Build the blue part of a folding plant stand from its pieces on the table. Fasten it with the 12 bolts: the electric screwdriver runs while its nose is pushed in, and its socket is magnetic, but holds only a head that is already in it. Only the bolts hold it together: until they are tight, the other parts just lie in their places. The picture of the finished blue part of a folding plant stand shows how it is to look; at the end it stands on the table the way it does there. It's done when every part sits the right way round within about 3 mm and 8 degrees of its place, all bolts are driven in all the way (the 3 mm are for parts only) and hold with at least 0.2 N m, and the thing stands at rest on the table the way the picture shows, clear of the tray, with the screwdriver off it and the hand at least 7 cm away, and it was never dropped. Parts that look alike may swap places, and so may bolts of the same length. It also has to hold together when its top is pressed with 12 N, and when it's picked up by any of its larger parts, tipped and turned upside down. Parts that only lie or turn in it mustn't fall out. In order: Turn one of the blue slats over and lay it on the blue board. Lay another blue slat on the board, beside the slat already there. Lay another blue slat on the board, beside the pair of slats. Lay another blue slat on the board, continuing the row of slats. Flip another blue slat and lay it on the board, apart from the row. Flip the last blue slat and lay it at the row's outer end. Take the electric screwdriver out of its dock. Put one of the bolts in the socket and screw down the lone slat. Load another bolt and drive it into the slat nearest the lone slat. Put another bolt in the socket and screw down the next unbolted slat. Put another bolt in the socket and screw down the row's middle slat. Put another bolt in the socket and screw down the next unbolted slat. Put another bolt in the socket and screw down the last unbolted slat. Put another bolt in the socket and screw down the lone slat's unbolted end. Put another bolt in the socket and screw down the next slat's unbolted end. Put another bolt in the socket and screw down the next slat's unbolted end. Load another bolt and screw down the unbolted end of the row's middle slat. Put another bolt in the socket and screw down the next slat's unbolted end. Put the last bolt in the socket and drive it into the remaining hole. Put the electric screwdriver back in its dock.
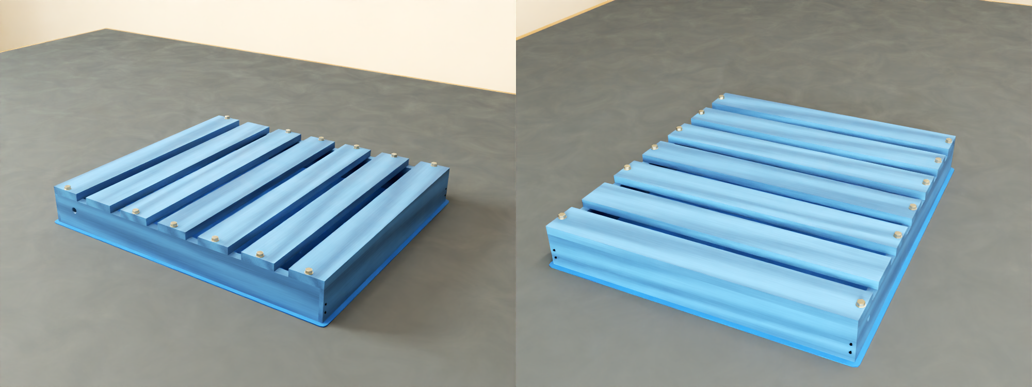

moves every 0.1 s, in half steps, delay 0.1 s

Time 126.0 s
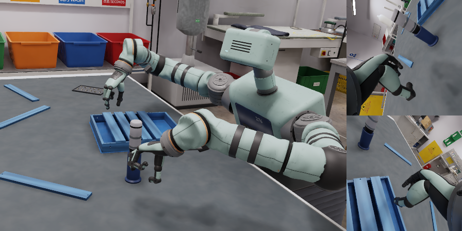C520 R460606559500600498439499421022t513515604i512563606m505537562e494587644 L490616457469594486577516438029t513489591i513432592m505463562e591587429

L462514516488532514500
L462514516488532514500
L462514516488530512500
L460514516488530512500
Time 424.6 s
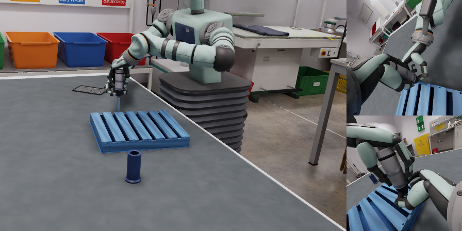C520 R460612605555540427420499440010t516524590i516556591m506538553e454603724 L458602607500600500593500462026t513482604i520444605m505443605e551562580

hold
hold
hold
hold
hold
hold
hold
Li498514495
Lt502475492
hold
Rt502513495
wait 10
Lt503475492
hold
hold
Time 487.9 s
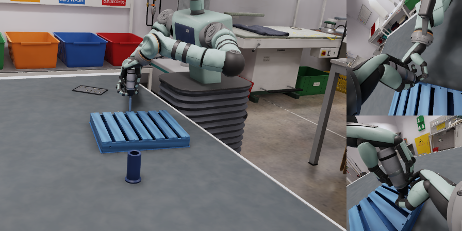C520 R471612609555540427420500440010t515524590i515555591m506538552e460610727 L469602611500600499592499462026t513482604i521445605m506444606e559566580

R500492504t500499500i500501500 L502498502
R498492506t500498500 L502496502
R492490514t500498500i500501499 L504498502
R482484526t500497500i500502499 L506500500502500500500
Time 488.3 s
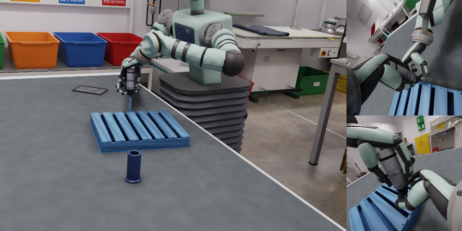C520 R470611610555540427420500440014t515522590i514558592m506538552e459610728 L469602611500600499592499462026t514482604i521444605m506444606e559565580

R476480538500496502500t499492500i499508500m500499503 L508500496506500504500t502475492
R472482544500492506500t497491500i498509500m500498506e448472540 L512502490510500506500e524514504
R472488546502486510500t497493500i499507500m500499507 L516504486516500510500
R474494546504478512500t499496500m500499506 L518506482520500512500
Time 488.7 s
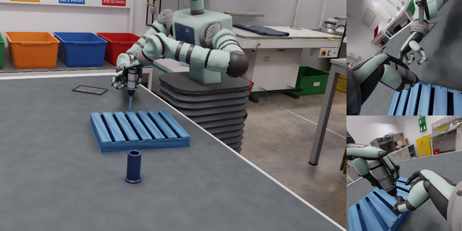C520 R464608619557543430424497435026t512513590i513566591m506536558e449605736 L471602609494600507592508462026t514482604i521444605m506444606e565567581

R476498544504472514500t501498500m499500504 L520508478522500514500
R476502544506468518500 L522508478522500516500
R478504546506468518500t501505500i500495500m500501502 L520508478522500514500
R476502548506468518500t501511500i501489500e444394520 L516506482518500512500
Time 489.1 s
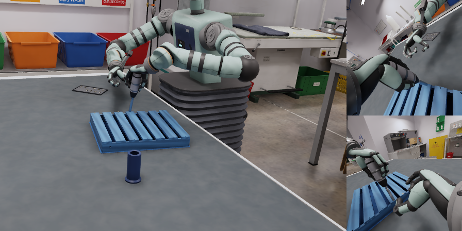C520 R459610629565553446441491420027t513512591i513566591m505536562e434588744 L474602604482596523590526465026t513482604i521444605m506443606e575572583

R472500546506470518500t501511500i501488500m500500501 L514502488514500510500
R472500546506472518500t501508500i501488500e480452518 L510498492508500504500
R478500546506470520500t501505500i501490500 L506488496504500502500
R482500546504468518500i501495500 L506476496
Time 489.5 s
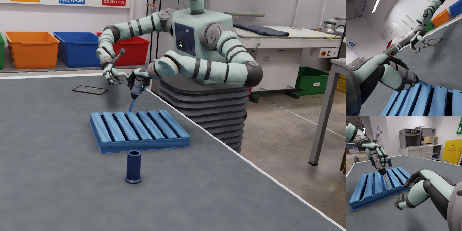C520 R453611639567565463462487409008t514523591i515552592m505536563e429576749 L476602602477592530588533467026t514482604i521444605m506444606e578575585

R482502546504468518500t500506500i500497500 L508468494
R480500546504468518500t500501500 L508466490
R480502546506468518500t500501498i501493497m500500498 L506468490
R482504544506470518500t501506495i502489494m500500497 L506476494
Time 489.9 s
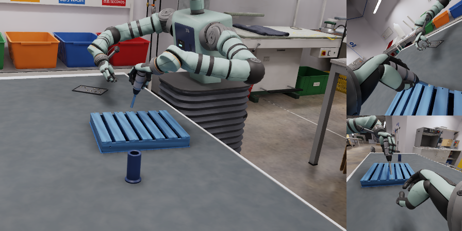C520 R448612650564575481487487402003t514527590i515548591m505536562e429578753 L477596599477592530588533467026t514482604i521444605m506444606e579572584

R482504544506470518500t502512493i503487492 L504484498
R480504546504470518500i502492495m500500497
R476502544502470518500t499500502i498508504m500500502
R474506542500470518500m500500502
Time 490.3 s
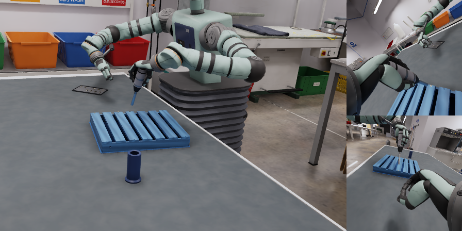C520 R443614660555583497511489401000t515532587i517542588m505536559e428577755 L477594599477592530588533467026t514482604i521444605m506444606e579571584

R470510542498470518500t500498503
R466512542494470516500t500499502m500500502
R462512540490470514500
R462514540490470514500e500500500
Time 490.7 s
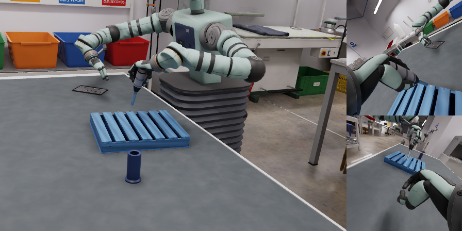C520 R434617668544590503535486407000t515531590i515549591m505536562e428578756 L477594599477592530588533467026t514482604i521444605m506444606e579571584

R462514540490470516500
R460514540488470516500
R460514540488470514500
R460514540490472514500
